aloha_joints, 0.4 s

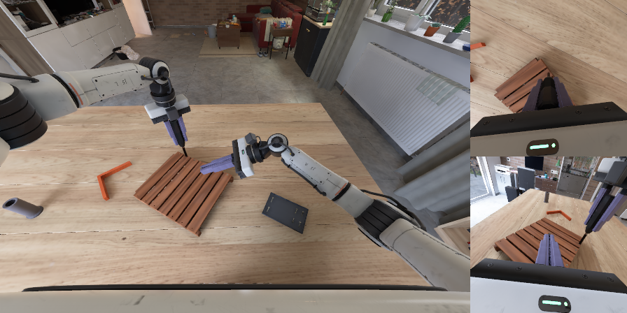R joints 41 19 -52 80 -78 57 -71, 464 105 131, -8 92 -38, 99 10 4, 2. L joints 91 25 -102 56 -82 82 65, 603 219 142, -1 0 -100, 57 -82 0, 29. Torso joints 375. Base. Head 0 50. Camera 146 0 579, 64 0 -77, 0 -100 0
[1.596, 0.435, -1.779, 0.980, -1.438, 1.423, 1.139, 0.23, 0.714, 0.331, -0.910, 1.393, -1.368, 1.002, -1.236, 0.01, 0.375, 0.000, 0.000, 0.000, -0.001, 0.873]

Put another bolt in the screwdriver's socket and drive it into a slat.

[1.589, 0.436, -1.782, 0.982, -1.441, 1.414, 1.139, 0.00, 0.675, 0.117, -0.911, 1.059, -1.344, 0.919, -1.434, 0.00, 0.375, 0.000, 0.000, 0.000, -0.001, 0.874]
